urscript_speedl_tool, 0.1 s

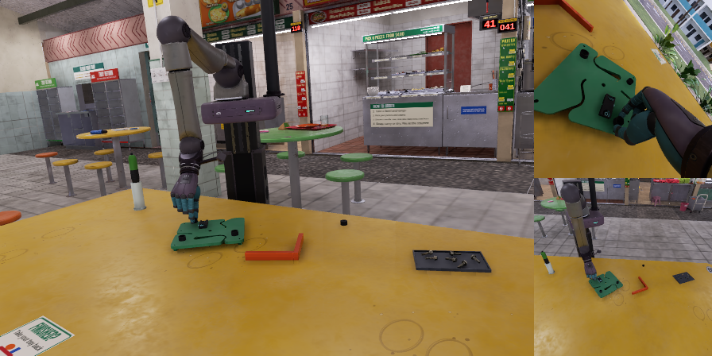R -260 383 1232, 0 100 0, -13 0 -99, 7, tips 16 30 124, 16 60 126, 7 44 67, -10 41 60, -21 40 54. Base. Camera 421, -2 22 98, 100 8 0

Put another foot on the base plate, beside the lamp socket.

speedl(in_tool([0.003, 0.001, 0.008, 0.00, 0.00, 0.00]), a=5)
rq_move(255)
set_thumb([0.000, 0.000, 0.000])
set_index([0.000, 0.000, 0.000])
set_middle([0.000, 0.000, 0.000])
set_ring([0.000, 0.000, 0.000])
set_little([0.000, 0.000, 0.000])
set_base([0.000, 0.000, 0.00])
